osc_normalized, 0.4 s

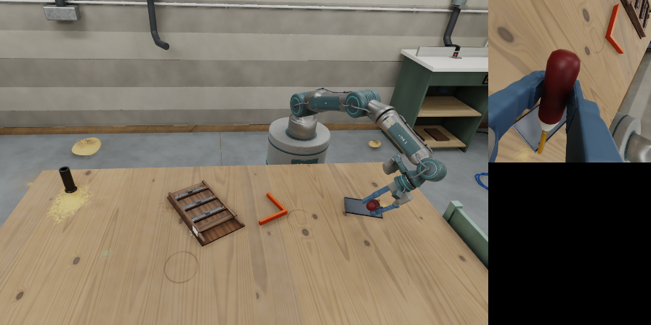R 679 68 866, -26 -59 -76, -75 -37 55, 32. Base. Camera 1516 -536 1654, -82 12 -56, 13 99 3

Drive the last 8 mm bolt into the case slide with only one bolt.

[0.189, 0.245, -0.006, -0.214, 0.088, 0.415, 0.48, 0.000, 0.000, 0.000]
